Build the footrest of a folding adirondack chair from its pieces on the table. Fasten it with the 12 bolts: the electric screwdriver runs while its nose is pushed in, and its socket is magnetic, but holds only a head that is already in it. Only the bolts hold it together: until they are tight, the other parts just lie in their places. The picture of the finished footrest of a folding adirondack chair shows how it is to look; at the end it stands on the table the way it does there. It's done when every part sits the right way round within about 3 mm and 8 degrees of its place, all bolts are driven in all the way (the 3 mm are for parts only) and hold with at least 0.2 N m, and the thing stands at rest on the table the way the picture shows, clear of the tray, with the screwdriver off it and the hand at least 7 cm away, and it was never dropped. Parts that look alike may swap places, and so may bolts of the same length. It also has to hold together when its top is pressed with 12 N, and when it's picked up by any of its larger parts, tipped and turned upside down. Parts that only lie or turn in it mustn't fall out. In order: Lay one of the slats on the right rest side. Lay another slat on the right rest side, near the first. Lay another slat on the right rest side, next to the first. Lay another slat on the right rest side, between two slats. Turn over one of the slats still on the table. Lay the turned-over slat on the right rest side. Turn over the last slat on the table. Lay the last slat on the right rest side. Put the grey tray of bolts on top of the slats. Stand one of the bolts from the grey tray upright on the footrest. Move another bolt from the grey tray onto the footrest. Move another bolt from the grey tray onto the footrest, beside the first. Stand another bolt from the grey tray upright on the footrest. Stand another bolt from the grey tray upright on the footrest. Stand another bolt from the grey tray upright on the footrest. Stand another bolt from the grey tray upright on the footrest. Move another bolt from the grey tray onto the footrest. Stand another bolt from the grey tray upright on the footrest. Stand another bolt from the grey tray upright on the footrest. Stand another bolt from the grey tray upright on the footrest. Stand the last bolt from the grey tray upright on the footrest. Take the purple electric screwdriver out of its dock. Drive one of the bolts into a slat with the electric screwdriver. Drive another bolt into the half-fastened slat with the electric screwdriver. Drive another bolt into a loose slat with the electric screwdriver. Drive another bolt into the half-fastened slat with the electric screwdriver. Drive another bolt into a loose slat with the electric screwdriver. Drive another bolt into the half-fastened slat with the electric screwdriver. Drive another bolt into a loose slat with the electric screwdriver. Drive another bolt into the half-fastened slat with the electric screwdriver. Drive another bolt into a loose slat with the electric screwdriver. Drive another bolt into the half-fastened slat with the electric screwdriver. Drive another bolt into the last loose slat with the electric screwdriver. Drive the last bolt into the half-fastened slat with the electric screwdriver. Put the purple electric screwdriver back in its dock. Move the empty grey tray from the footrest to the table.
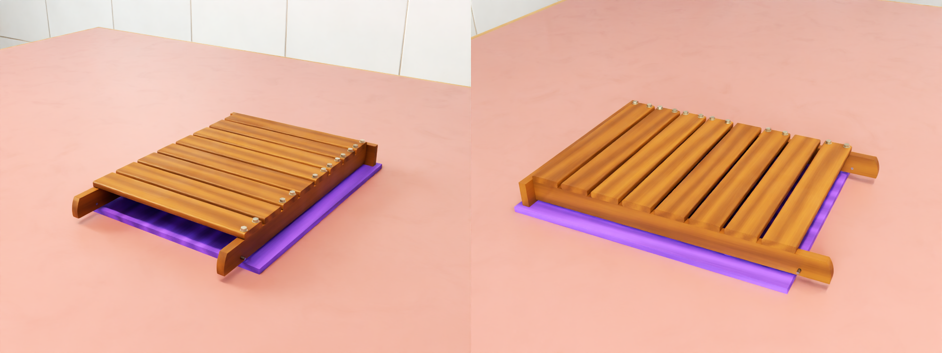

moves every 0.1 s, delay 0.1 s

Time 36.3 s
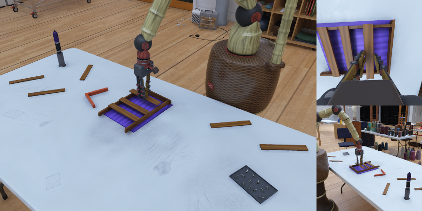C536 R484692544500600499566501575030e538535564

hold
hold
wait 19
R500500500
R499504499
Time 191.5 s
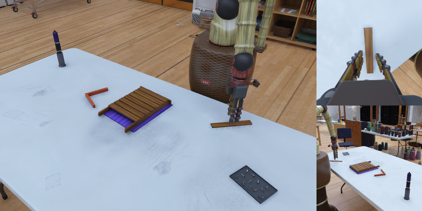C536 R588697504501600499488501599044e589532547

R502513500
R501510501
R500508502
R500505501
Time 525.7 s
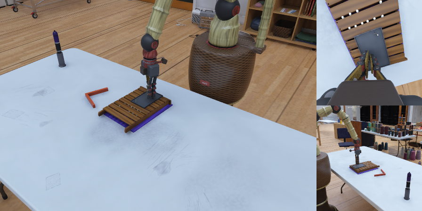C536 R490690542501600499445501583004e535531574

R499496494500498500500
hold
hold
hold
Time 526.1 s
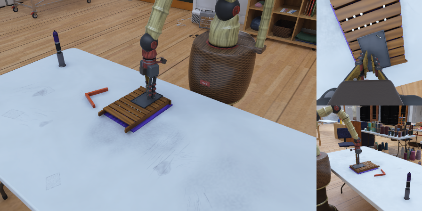C536 R490689540501600500443501582011e535531573

hold
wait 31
R505499505
R510499510
R512500514
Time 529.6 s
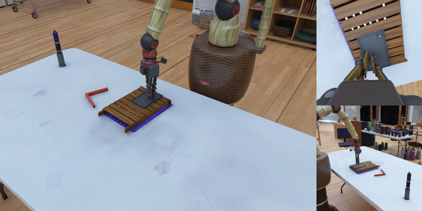C536 R491690542501600499443501582011e535531573

R512501514500499500500
R510503510
R507505506
R503506504
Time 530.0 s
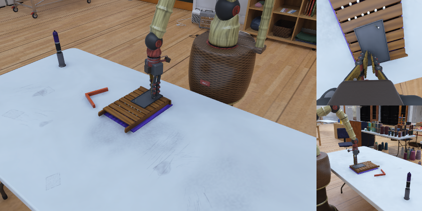C536 R496691546501600499443501582011e537529575

R501506504
R500505504
R499503504
R499501503
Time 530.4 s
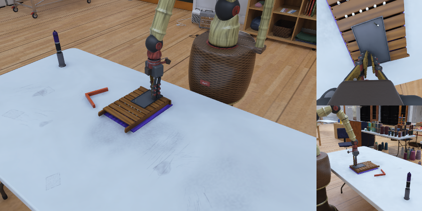C536 R496694548501600499443501582011e535531575

R500501502
R501501502
R501501501
hold
R501501501500500500495
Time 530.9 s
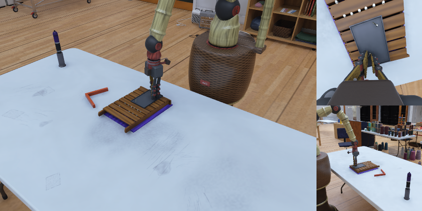C536 R495695548501600499443501582011e534532575

R501501501500500500495
R501501501500500500495
hold
hold
hold
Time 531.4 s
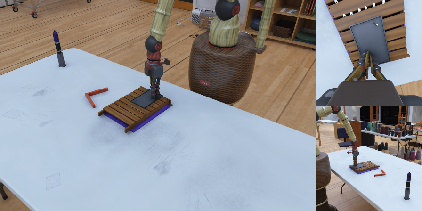C536 R495695548501600499443501582004e534532575

hold
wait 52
R501499501
R500493500500501501500
R498487498500503501500
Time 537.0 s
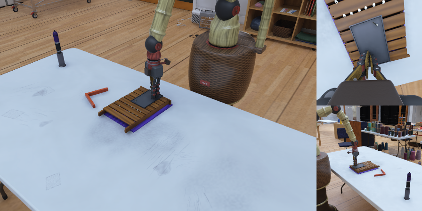C536 R495694548501600500443501582004e535532575

R490485492500510500500
R482490487500518499500
R472494480500525500500
R467496477500530500500
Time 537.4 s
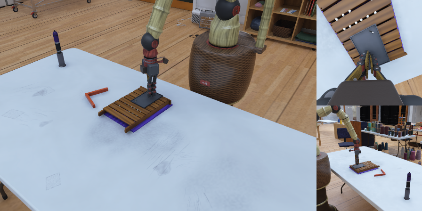C536 R490690544501600499460501592004e534531575

R465498475500532500500
R464500475500533501500
R464500475499533501500
R466499476499532501500
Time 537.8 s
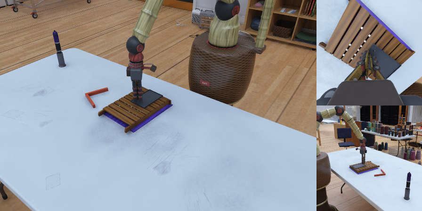C536 R474690532501600499508500600004e527537570

R470499479500527501500
R477500483500521501500
R486502489499514501500
R493502494499508501500
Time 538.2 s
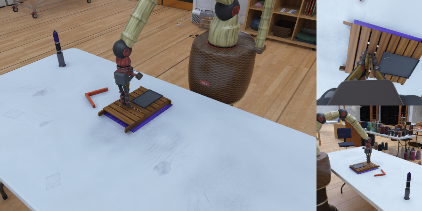C536 R461691523500600499545501589004e520546565

R498501498
hold
hold
hold
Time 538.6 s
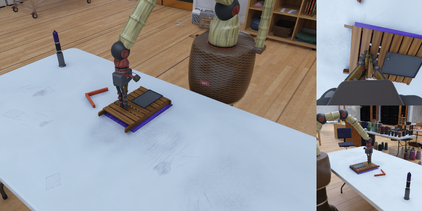C536 R460692522500600499548501588004e520547564

hold
hold
R501498501500501500500
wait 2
R501499500
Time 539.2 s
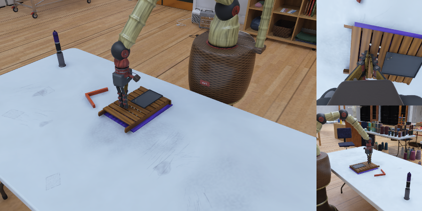C536 R460692523500600499549501587004e520547564

hold
hold
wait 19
R501496500
R500494500
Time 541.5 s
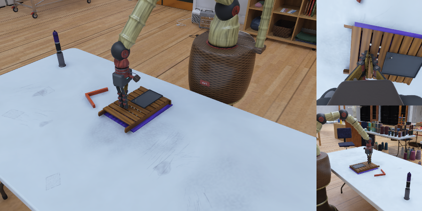C536 R460692522500600499549501587004e520547564

R500498500
R501505500
R501508500
R501505500
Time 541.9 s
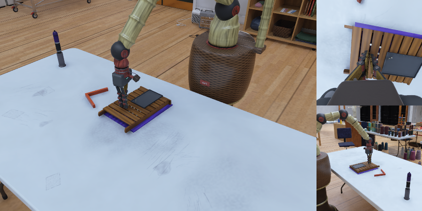C536 R460693522500600499549501587004e519548564

R501502500
R502501500
hold
R501499501500500500505
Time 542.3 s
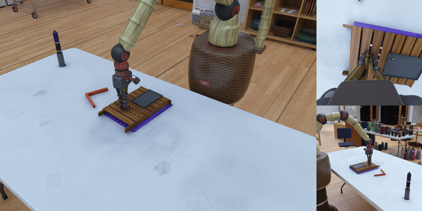C536 R460695522500600499549501587004e519549564

hold
hold
R501498500
hold
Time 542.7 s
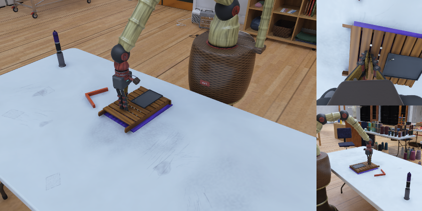C536 R460695522500600499549501587007e519549564

R501498500500500501497
hold
hold
hold
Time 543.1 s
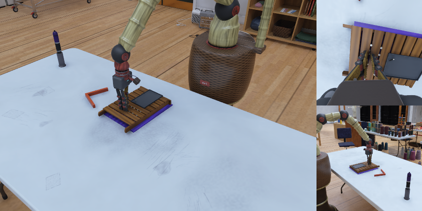C536 R460695522499600499549501587011e519549564

hold
R501498500500500500497
hold
hold
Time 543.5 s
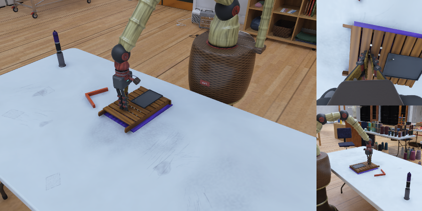C536 R460695522499600499549501587006e519549564

hold
hold
hold
hold
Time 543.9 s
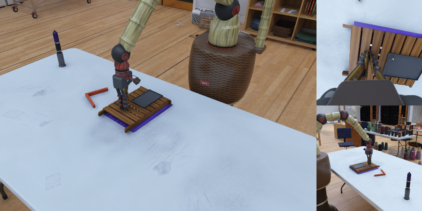C536 R460695522499600499549501587005e519549564

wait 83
R501499500500500500507
hold
hold
hold
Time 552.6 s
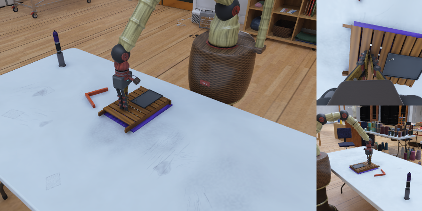C536 R460695522500600499549501587006e519549563

hold
R500499502499501500500
R498499503499503500500
R497499504500504500500
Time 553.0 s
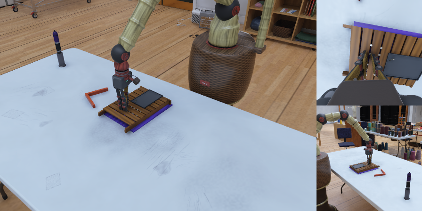C536 R460695522500600498550502586013e518549564

R496499504500504500500
R495498504500504500500
R495498504500504500500
R497498503500503501500
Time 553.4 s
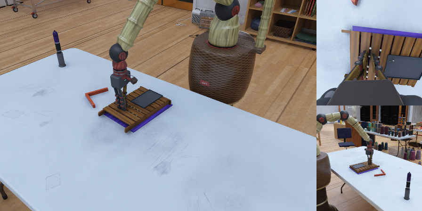C536 R458695524500600498555502584013e517550565

hold
hold
hold
R502498500500500500495
hold
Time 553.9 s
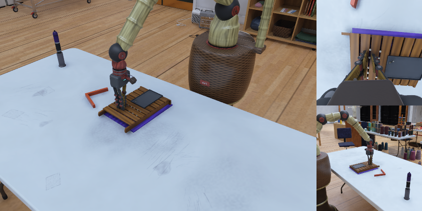C536 R457695524499600498556502583013e517550565

hold
hold
hold
hold
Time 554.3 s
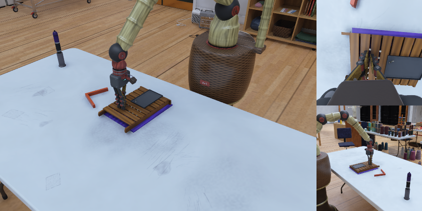C536 R457695524499600498556502582006e517549565

hold
R501499501500500500497
hold
hold
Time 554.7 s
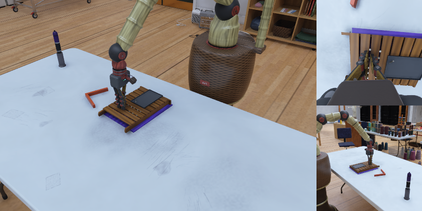C536 R457695524499600498556502582006e517550565

R501498500500500500508
hold
hold
hold
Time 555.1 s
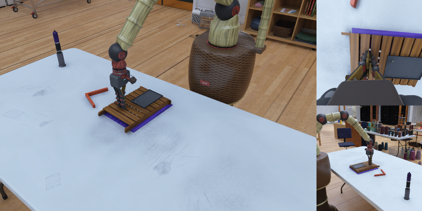C536 R457695524500600498557502582000e517550565

R501498500
hold
hold
hold
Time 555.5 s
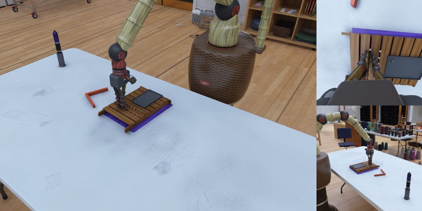C536 R457695524500600498557502582004e517550565

hold
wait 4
R501499501500500500507
R502499501
hold
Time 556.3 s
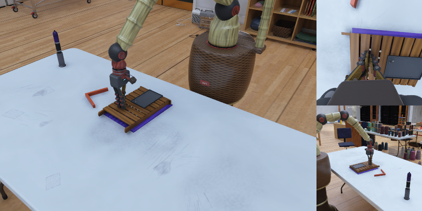C536 R457695524500600498557502582004e517550565

R502500501
hold
hold
hold
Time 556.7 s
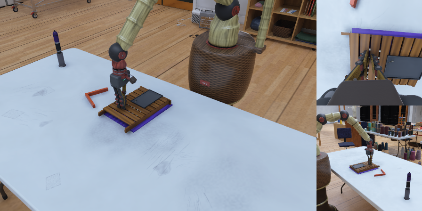C536 R457695525500600498557502582011e517549565

hold
hold
hold
hold
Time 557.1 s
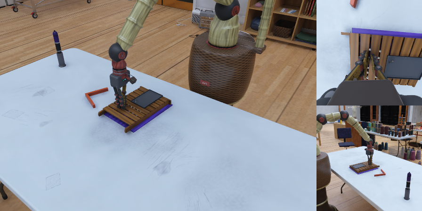C536 R457695524500600498557502582011e517549565

hold
hold
hold
hold
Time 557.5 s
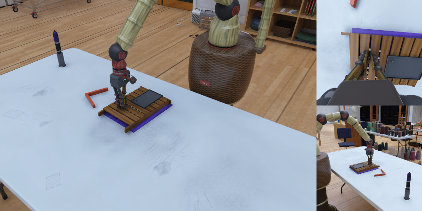C536 R457695524500600498557502582011e517549565

hold
hold
hold
hold
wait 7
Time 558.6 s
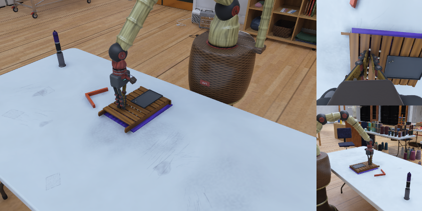C536 R457695525500600498557502582011e517550565

hold
hold
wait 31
R502498500
hold
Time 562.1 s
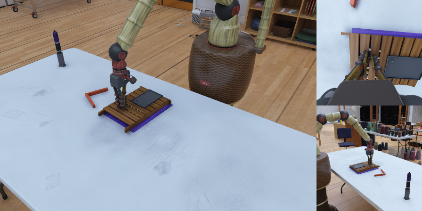C536 R457695524500600498557502582011e517549565

R501498500
hold
hold
R501497501
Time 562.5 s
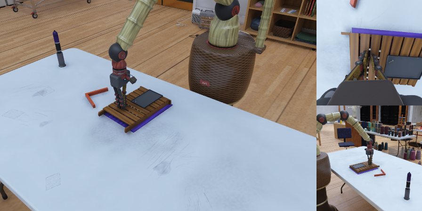C536 R457695524500600498556502583011e517549565

hold
R500497500
R501497500
R501496500
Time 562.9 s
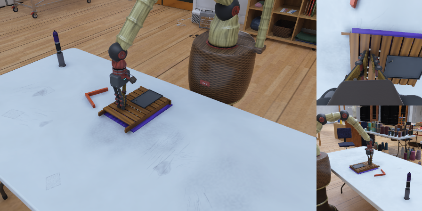C536 R457695524500600498557502582011e517549565

R501496501
R501496500
R501496500
R501496500
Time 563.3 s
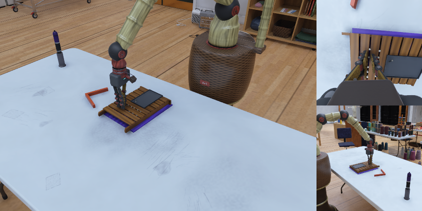C536 R457694524500600498557502582011e517549565

R501496500
hold
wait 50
R502497501500500500507
R504492503500502500500
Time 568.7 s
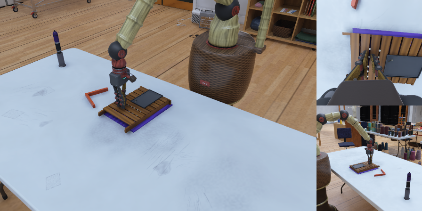C536 R457693524500600498557502582011e518548566

R508488508500507500500
R516489518500515500500
R523493527501522500500
R525496529501524500500
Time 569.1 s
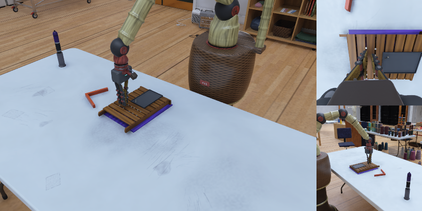C536 R462690530500600498569502572019e522541570

R522498526500522500500
R518501520500518500500
R513501515501513500500
R509502511501509499500
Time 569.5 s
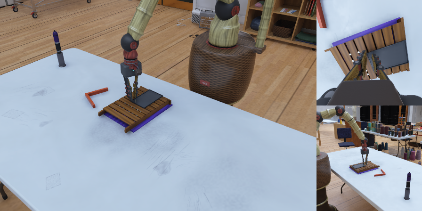C536 R470690539498600498588502548018e525537574

R505503507500506500500
R503504504500503500500
R502504502
R502503500
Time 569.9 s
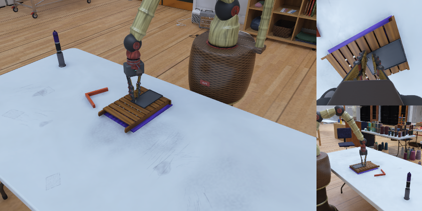C536 R472692542499600499591502541018e524538574

R502502500
R504499501
R507498503
R508498503
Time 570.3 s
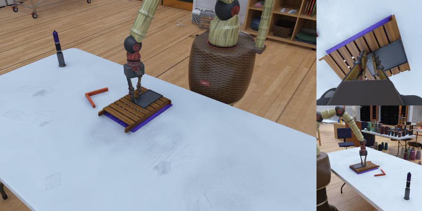C536 R473693542499600499591501542018e525538574

R508499503
R507499503
R507499503
R508498503
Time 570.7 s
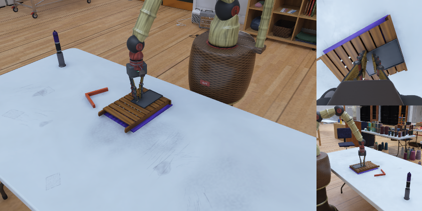C536 R476693543499600499591502542018e526537575

R508498503
R507498503
R507498504
R507498504
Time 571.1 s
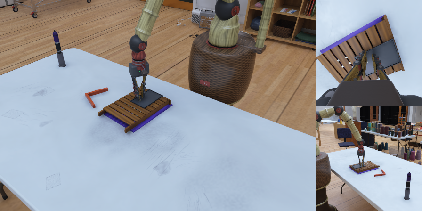C536 R478693544499600499591502542018e527536575

R507497503
R504491501500498500500
R501487500500494500500
R499489498500487500500
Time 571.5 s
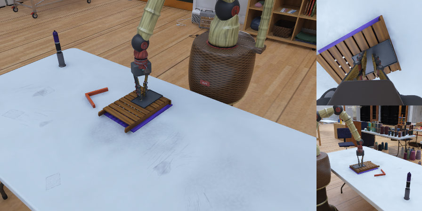C536 R480691545499600499590502544018e529533576

R498494497500481500500
R496497495500475500500
R495498494500470500493
R495498494500468500500
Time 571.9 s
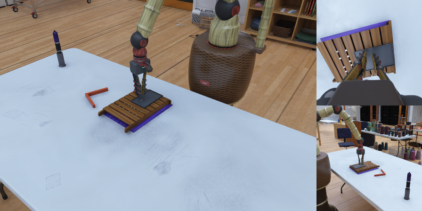C536 R479689544499600499572501570018e529534576

R496498494500468500500
R496498494500469500500
R495498494500469500500
R495498495500468500500
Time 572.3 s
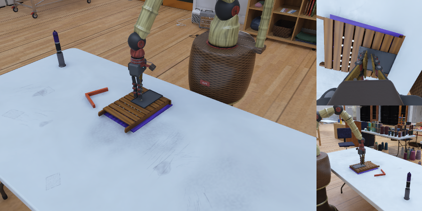C536 R476689542500600499531501595012e527535574

R495498495500468500500
R495498494500469501500
R495498494499469501500
R496498495500471500500
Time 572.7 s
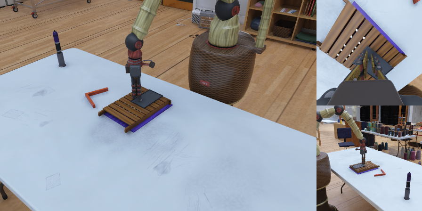C536 R473689539500600499484501599011e527536573

R496498497500474500500
R498498497500481500500
R499498498500488500500
R500498499500494500500
